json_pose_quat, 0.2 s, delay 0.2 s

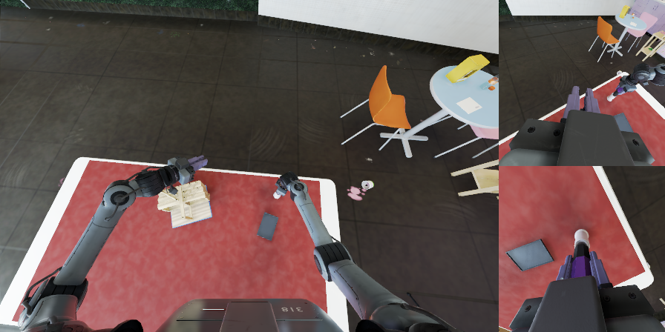R 439 -187 157, 0 0 -100, 86 -52 0, 31. L 480 190 504, 60 -60 -53, -71 -71 0, 13. Base. Head 0 69. Camera 216 0 1125, 36 0 -93, 0 -100 0
{"right": {"position": [0.439, -0.187, 0.157], "rotation": [0.002, 0.871, 0.491, 0.000], "gripper": 0.031}, "left": {"position": [0.480, 0.190, 0.504], "rotation": [0.185, 0.807, -0.335, 0.449], "gripper": 0.013}, "base": [0.000, 0.000, 0.000], "head": [-0.001, 1.200]}

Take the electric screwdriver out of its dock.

{"right": {"position": [0.443, -0.186, 0.218], "rotation": [0.022, 0.852, 0.523, 0.003], "gripper": 0.021}, "head": [0.001, 1.199]}
